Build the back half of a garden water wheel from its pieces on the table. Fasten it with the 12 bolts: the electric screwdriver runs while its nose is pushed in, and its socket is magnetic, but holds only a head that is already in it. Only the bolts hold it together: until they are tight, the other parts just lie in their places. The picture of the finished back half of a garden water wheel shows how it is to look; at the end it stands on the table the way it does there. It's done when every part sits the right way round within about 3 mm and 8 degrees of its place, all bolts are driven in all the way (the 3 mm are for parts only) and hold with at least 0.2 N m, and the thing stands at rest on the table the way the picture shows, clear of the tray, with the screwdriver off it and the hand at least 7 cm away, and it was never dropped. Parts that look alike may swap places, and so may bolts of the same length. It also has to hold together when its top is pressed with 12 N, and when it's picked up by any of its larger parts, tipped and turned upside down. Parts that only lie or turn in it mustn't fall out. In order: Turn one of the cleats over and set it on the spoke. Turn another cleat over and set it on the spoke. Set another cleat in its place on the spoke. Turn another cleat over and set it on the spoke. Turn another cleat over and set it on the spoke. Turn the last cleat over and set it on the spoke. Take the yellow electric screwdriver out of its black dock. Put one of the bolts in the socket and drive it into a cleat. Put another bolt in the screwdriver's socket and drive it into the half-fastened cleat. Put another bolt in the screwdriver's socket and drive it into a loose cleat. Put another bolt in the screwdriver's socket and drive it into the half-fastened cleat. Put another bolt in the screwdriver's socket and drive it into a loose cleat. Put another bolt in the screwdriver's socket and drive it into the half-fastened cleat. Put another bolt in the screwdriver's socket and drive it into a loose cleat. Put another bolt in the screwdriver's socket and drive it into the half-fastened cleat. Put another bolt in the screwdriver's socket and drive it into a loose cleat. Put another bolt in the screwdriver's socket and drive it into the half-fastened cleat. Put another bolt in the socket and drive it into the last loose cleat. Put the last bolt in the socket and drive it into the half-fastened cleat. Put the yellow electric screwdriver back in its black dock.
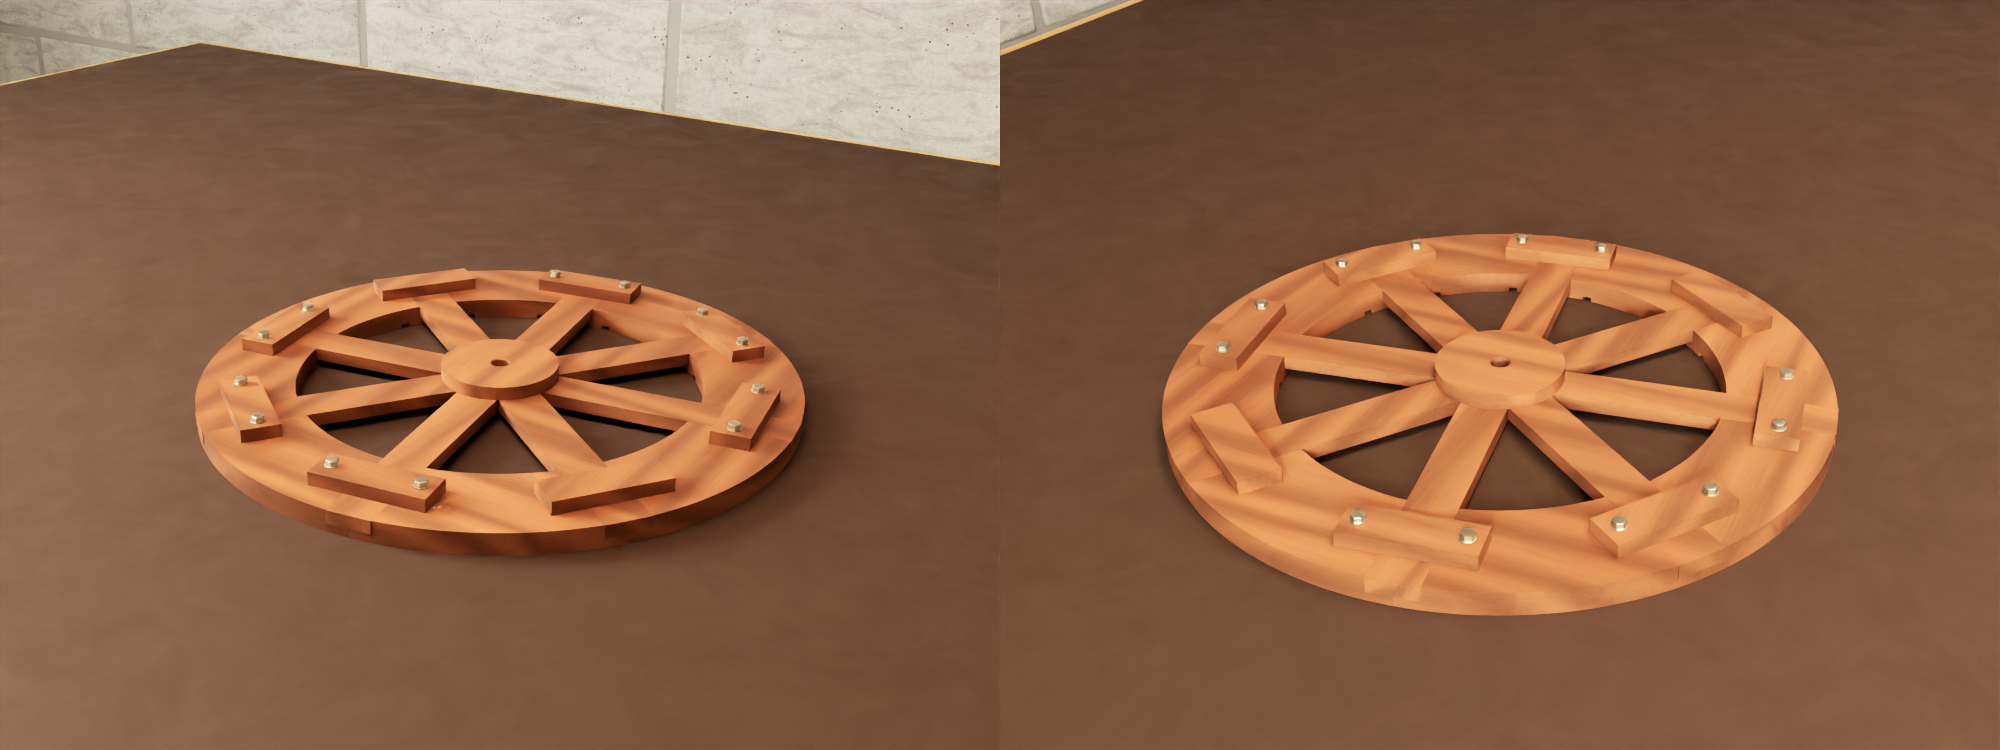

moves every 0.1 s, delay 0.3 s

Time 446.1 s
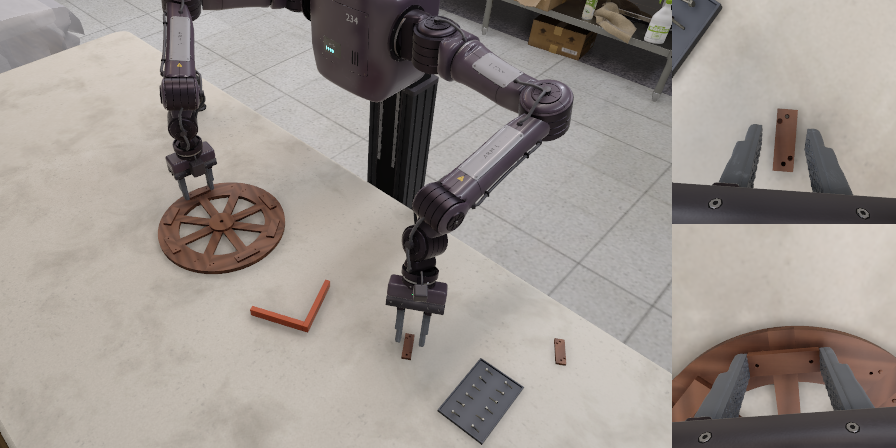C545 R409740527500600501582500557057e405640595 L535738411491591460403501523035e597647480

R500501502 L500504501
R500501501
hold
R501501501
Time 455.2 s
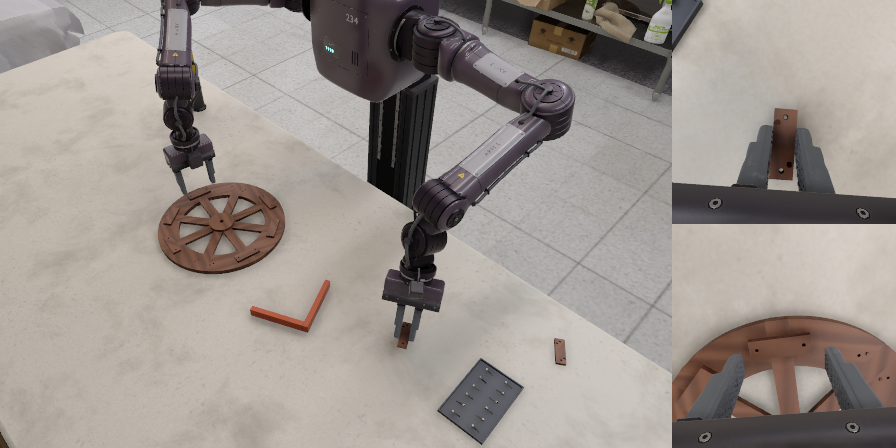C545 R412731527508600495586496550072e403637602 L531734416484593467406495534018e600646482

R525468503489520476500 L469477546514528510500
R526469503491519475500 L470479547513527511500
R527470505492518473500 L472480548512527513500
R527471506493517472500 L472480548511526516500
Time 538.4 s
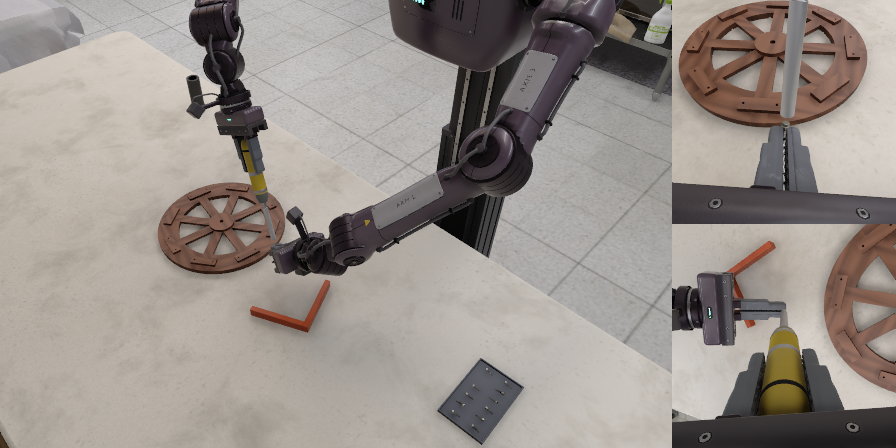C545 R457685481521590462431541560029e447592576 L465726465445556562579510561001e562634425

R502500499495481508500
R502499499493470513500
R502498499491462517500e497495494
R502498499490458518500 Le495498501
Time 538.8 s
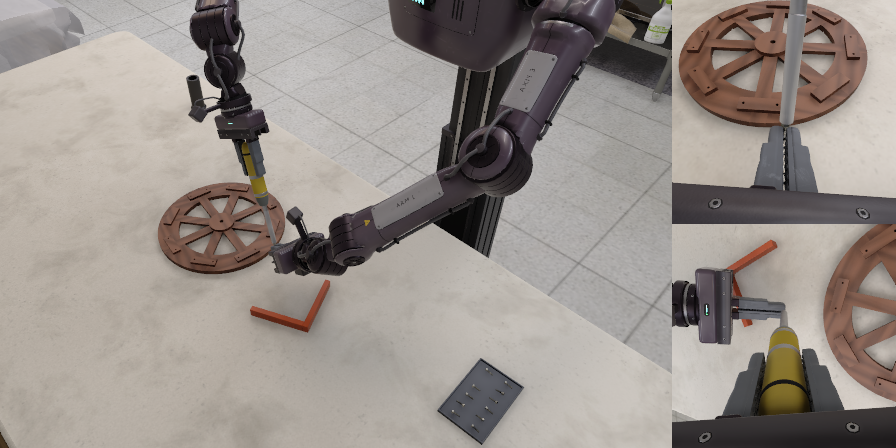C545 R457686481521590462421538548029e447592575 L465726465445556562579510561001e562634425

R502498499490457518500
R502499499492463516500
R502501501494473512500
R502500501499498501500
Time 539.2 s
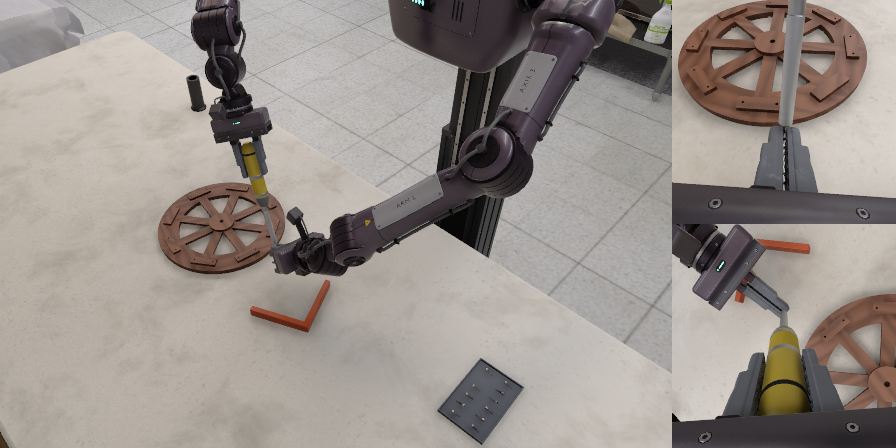C545 R457686480520590462402517488029e446589574 L465726464445556562579510561001e562633425

R502499501506526489500
R502500500509541483500
R502501500510544481500
R501500500510545480500
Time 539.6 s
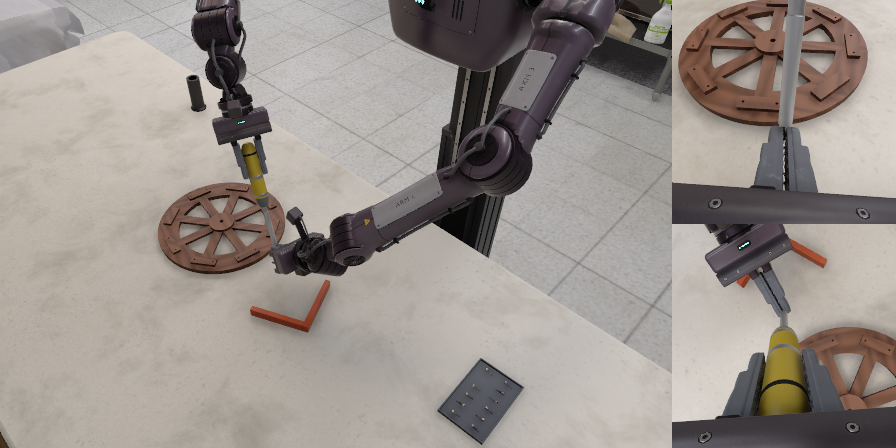C545 R457687481520590462402515484029e446590574 L465726465445557562579510561001e562633425

R502500500510545481500
R502500500508538484500e500502499
R502499500506528488500
R502498500503516493500
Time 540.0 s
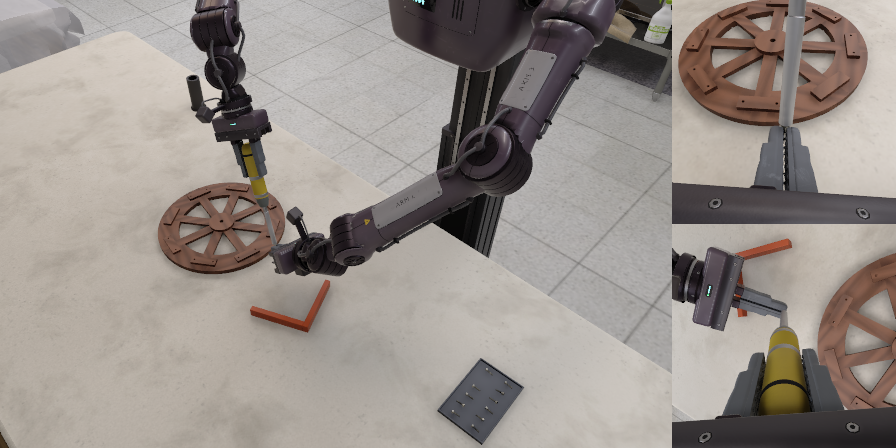C545 R457687481520590462418537543029e447592575 L465726464445557562579510561001e562633425

R502499500
hold
hold
hold
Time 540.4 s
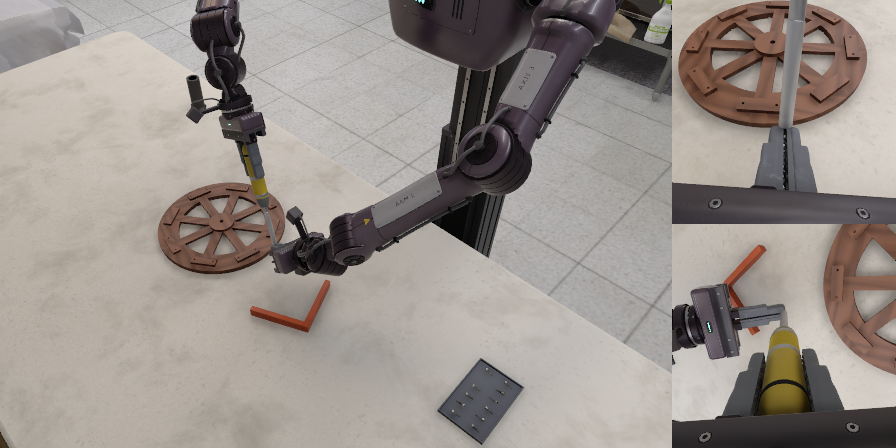C545 R457687481520590462444543571029e447593575 L465726465445556562579510561001e561633425

R502498500499498501500
R502498500498490504500
R501498500496481508500
R502499500494472512500
R502499500492466514500
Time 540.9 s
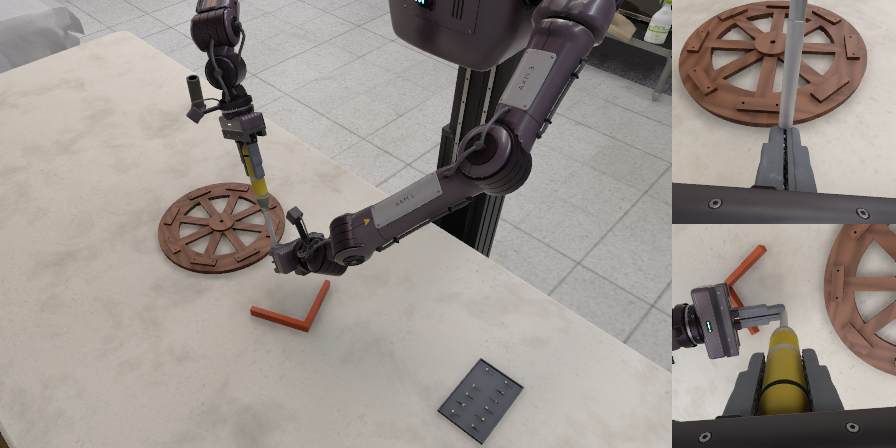C545 R457687481520590462439542567029e447593575 L465726465445556562579510561001e561633425

R502498500492464515500e497495494
R502498499493467514500
R502498499495480509500
R502498500498493503500
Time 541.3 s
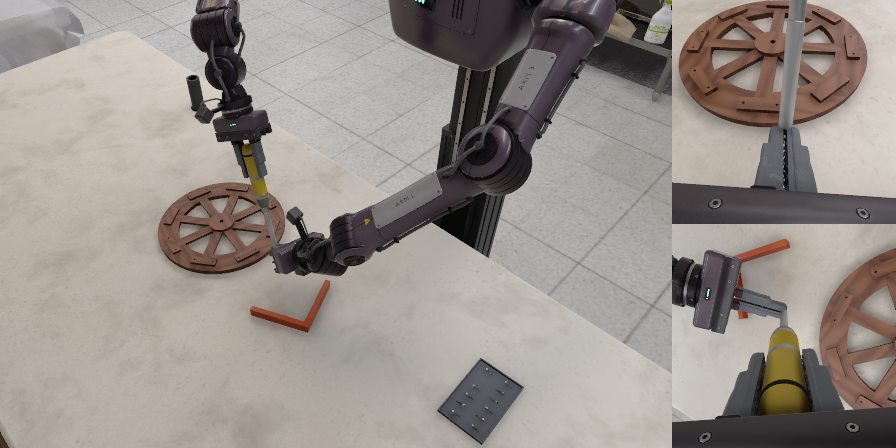C545 R457687481520590462408531525029e447591574 L465726465445556562579510561001e562634425

hold
hold
hold
hold
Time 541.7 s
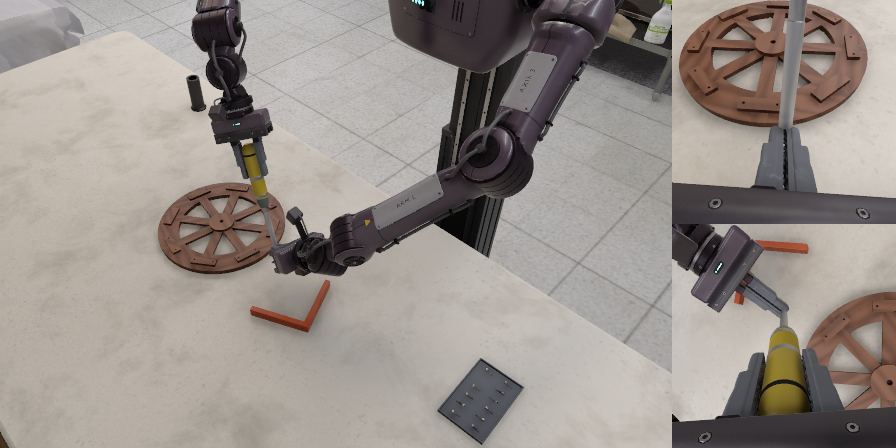C545 R457687480520590462403524507029e447591574 L465726465445556562579510561001e562634425

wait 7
L501499500500500500514
L501499500500500500509
hold
hold
hold
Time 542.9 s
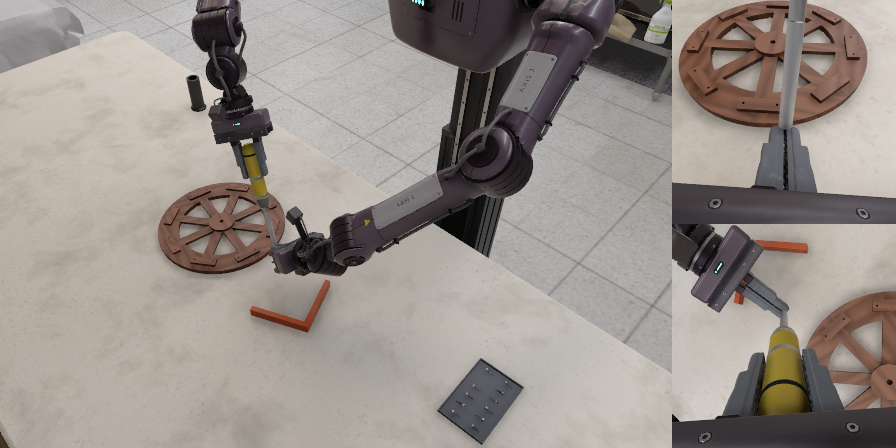C545 R457687480520591462403524507029e447591574 L465726465445556562579510561001e562634425

hold
hold
hold
R501498500 L502499500
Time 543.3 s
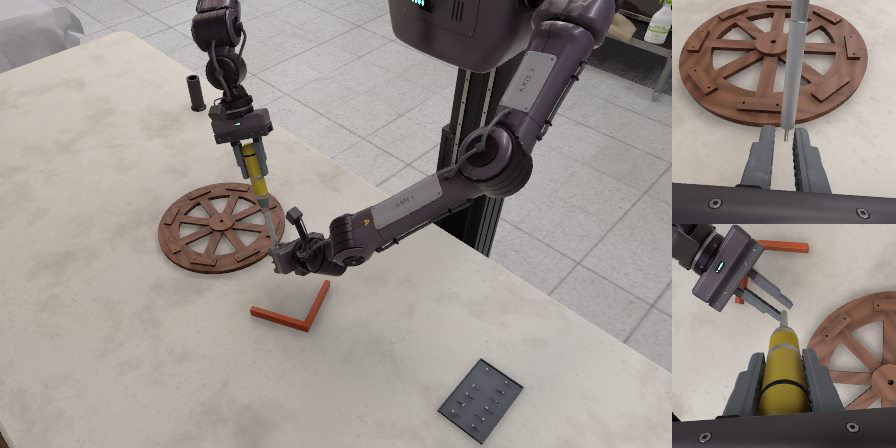C545 R457687481520590462403525507029e447591574 L465726465445556562579510561015e562634425

R501496501 L504498498
R500493502501501500500 L508496495
R499492503503505501500 L515494488499500499500
R497493503507509501500 L522493482498499497500
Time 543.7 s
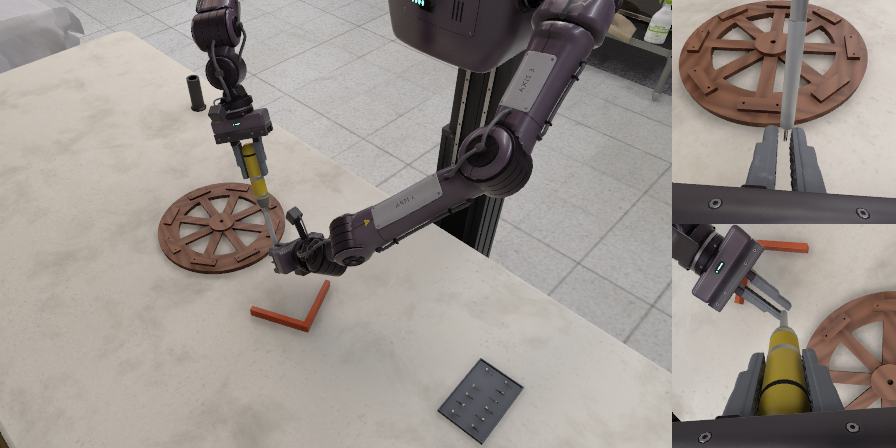C545 R457687481520590462403524507029e447591574 L465726465445556562579510561010e562634425

R496497501511514502500 L531493475496498494500
R496502499514518503500 L538493471494499492500
R495505498515520504500 L541494469493499491500
R494506498515520504500 L543496469493498491500e525479478
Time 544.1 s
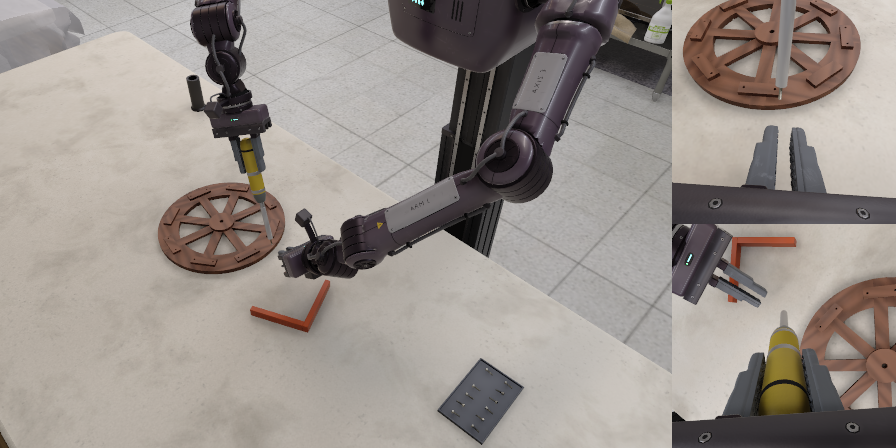C545 R455685482514594470405521523029e446590571 L474723457447561559578508562010e571630416

R496507498512517504500 L545498468493498490500
R497508499508513504500 L544499468493498490500
R499507500504507502500 L545501468492497490500
R501505501 L545502467492497490500
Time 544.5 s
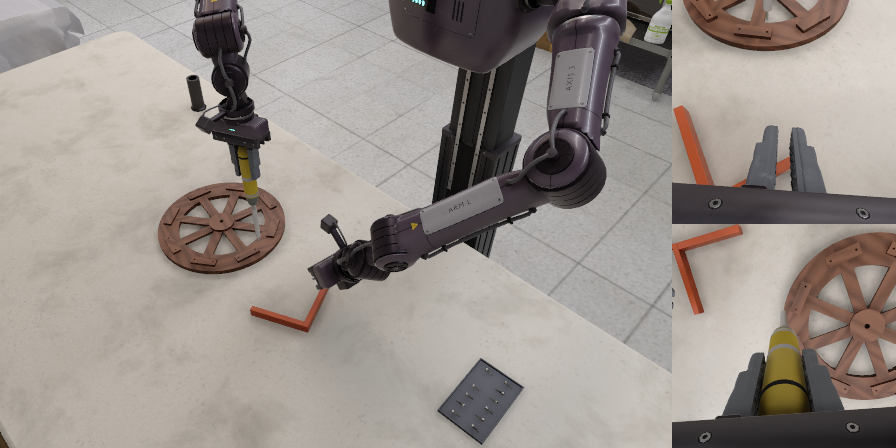C545 R453688481503599487414509550029e443590560 L490722444454573551577504563010e580623408

R502502501 L544503467492498490500e517484492
R501500501500500500500 L543504468492498491500
L542505469492497491500
R501498500 L542507470492497491500
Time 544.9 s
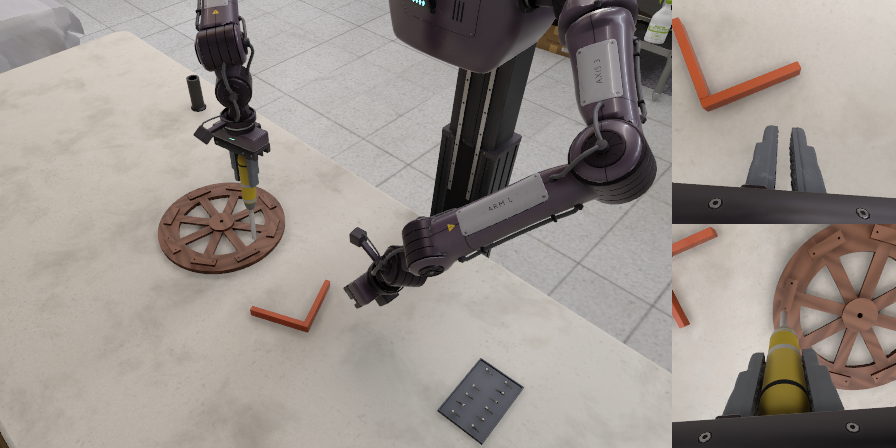C545 R452691481500600493418504558029e443592553 L512722428466586539575500566010e594613401

L542506471491497491500e512489497
L543506472491497490500
L542506470491497491500
L542509469492497491500
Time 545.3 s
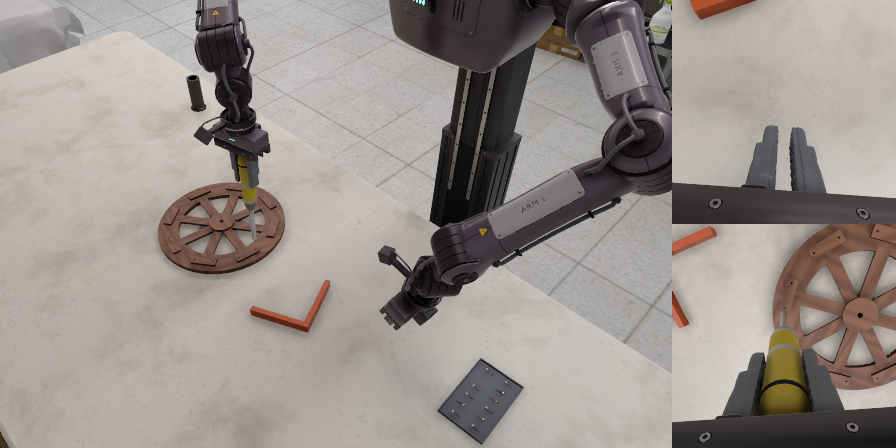C545 R452691480500600493418504558029e443592553 L531725414476594526572499570010e602608399

L542511469491497491500
L542513470491497492500
L540514473492497493500e504500500
L536514476493497493500
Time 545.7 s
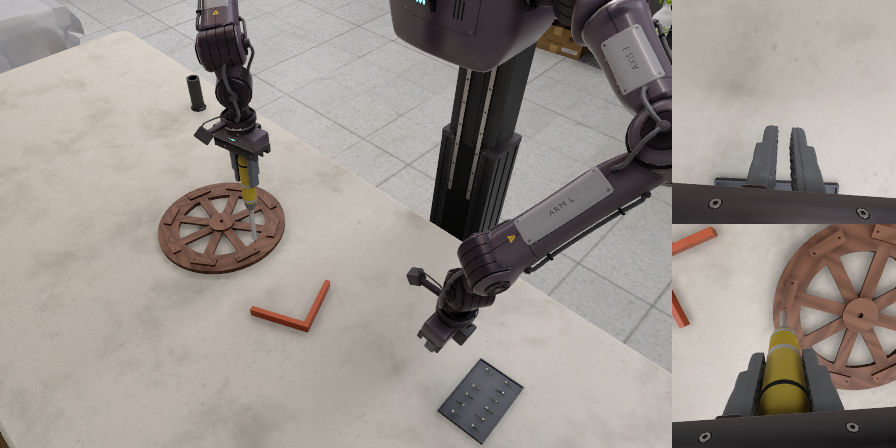C545 R452691480500600493418504558029e443592553 L549729400489599513568498573010e608606399

L526513482494498495500
L516511489496499497500
L507508495
L502505499499500499500
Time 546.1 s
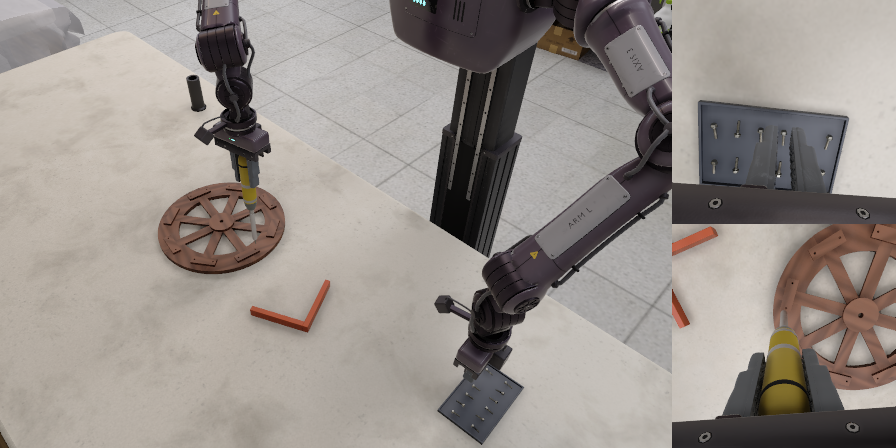C545 R452691480500600493418504558029e443592553 L564736390498600502565500576010e611606400

L501503501
hold
hold
hold
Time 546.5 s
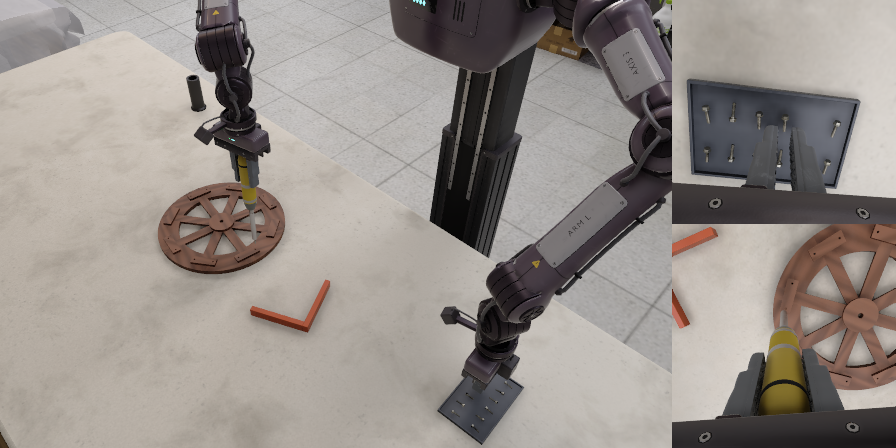C545 R452691480500600493418504558029e443592553 L566739388500600500565500576010e609608400

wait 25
R500502501501500500500 L500502501
R499506500 L500505501
R499508499502500500500 L500506501500499500500
R499508498 L500505501
R500506497501500500500 L501505501
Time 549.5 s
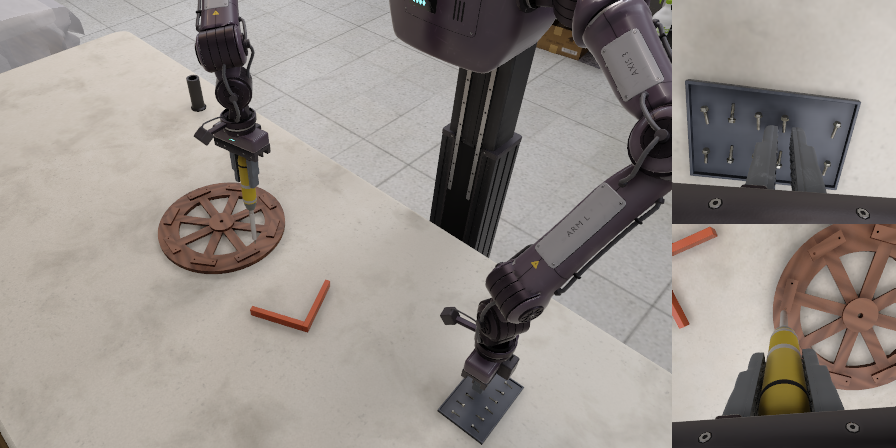C545 R452692480500600494418503558029e443593551 L566740388500600500565500576010e609609400

R500503498502500500500 L502504501
R501500498502500500500 L502503501
R500500498e500498488 L501502501
R500500498501500500500 Le495501500
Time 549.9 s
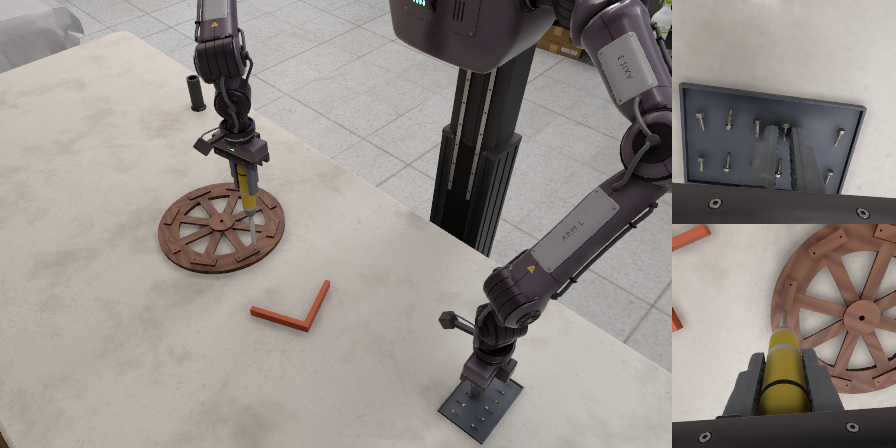C545 R451696479500600496418502558029e443594547 L566742388500600500564500577010e607611400

R500499498502500500500
R500500498502500500500
R500502499
R500500499501500500500
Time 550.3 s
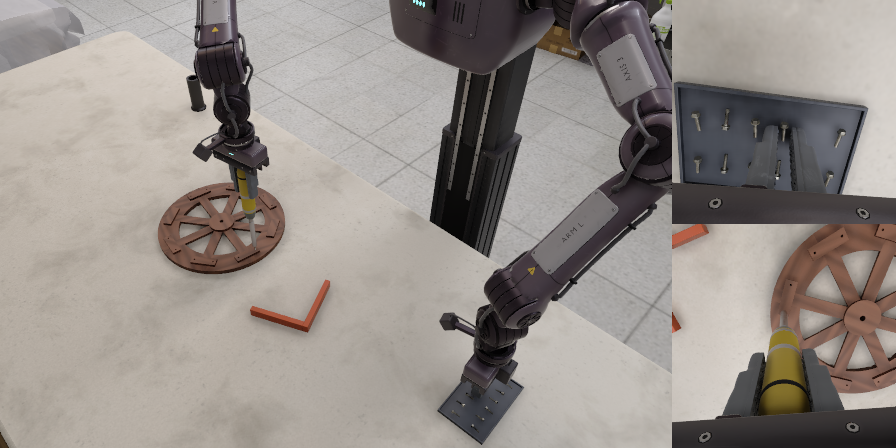C545 R451696477500600499418501558029e443593543 L566743388500600500564500577010e607611400

hold
hold
hold
hold
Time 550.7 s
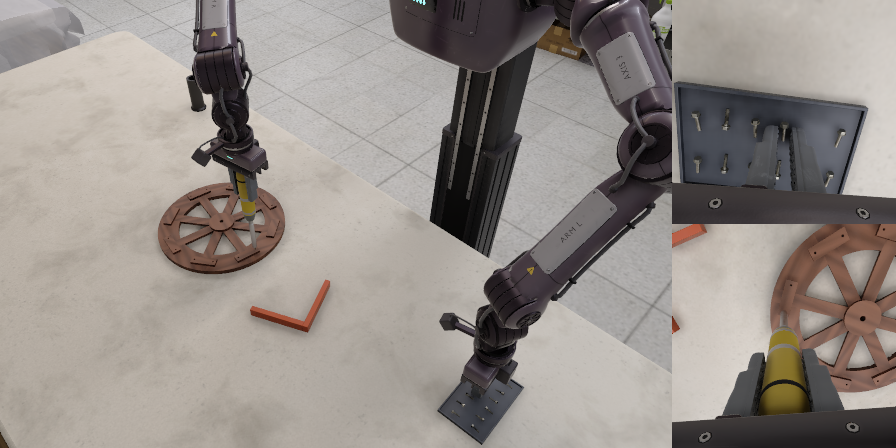C545 R451697476501600501418500558029e443593541 L566743388500600500564500577010e607611400

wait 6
R501500501 L500501501500500500490
R500503501
R500505501
R500504501
R500505501
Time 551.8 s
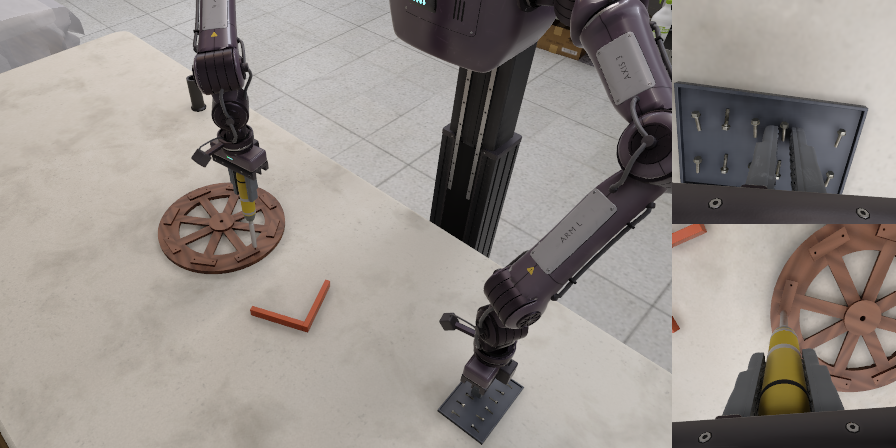C545 R451698477500600501418500558029e443594541 L566743388500600500564500577010e607611400

R500506501
R501505502
R501505502
hold
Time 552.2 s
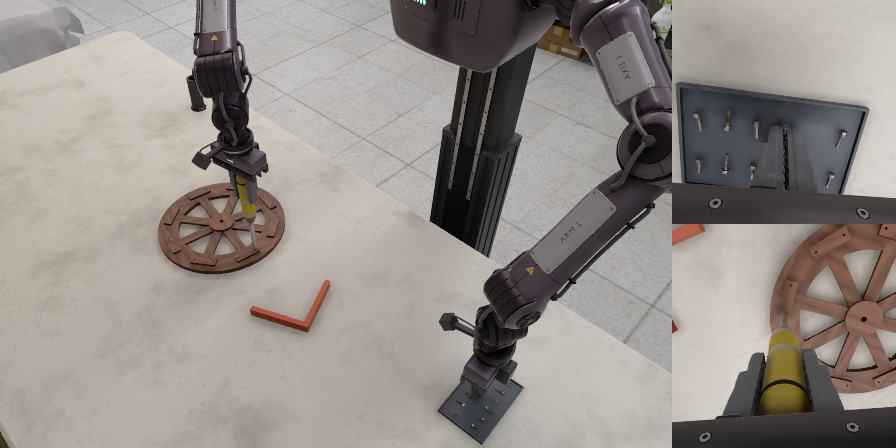C545 R451699476501600502418500558029e444594540 L566743388500600500564500577001e607611400

hold
hold
R500505501
L501499501
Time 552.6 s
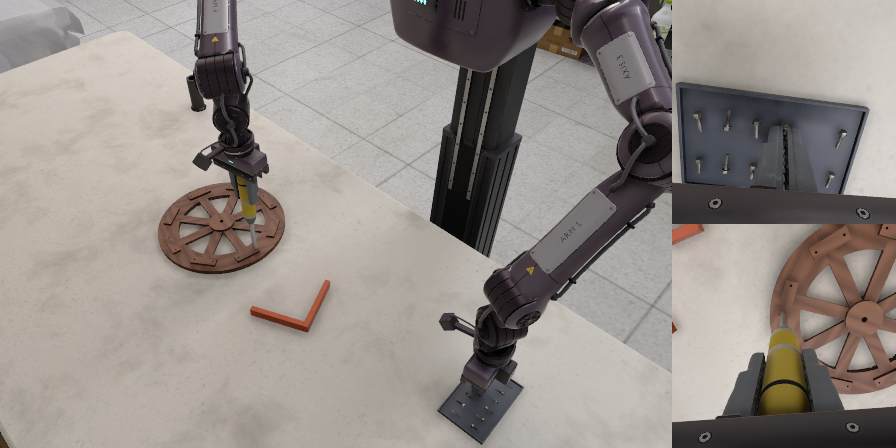C545 R451699477500600502418499558029e444595540 L566743388500600500564500577001e607611400

L501497501
R500505501 L501492500
L500486499
L501485500
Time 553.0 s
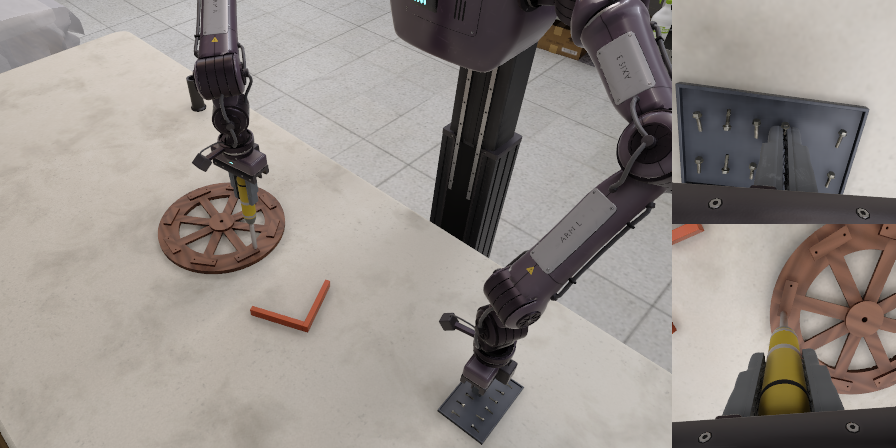C545 R451699476501600502418499558029e444595540 L566743388500600500564500577001e607611400

L501488501
L500492501
hold
R500505502
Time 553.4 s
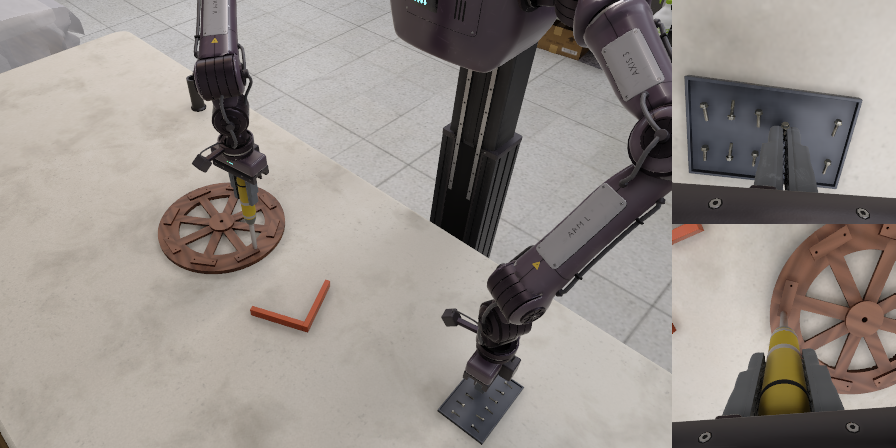C545 R451700476501600502418499558029e444595539 L567738388500600500564500577001e610607400

hold
hold
R499505501
hold
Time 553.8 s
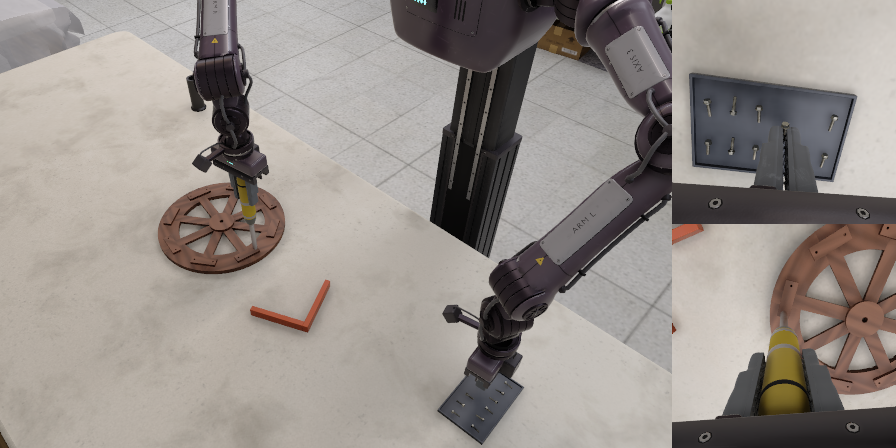C545 R451700476501600502418499558029e444595540 L567737388500600500564500577001e610607400

hold
hold
R500505502
hold
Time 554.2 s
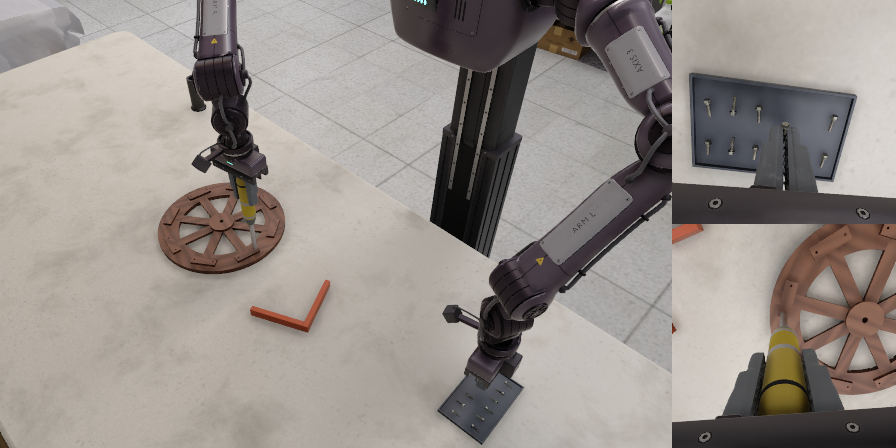C545 R451700476501600502418499558029e444595539 L567737388500600500564500577001e610607400

hold
R501505501
hold
R500505501
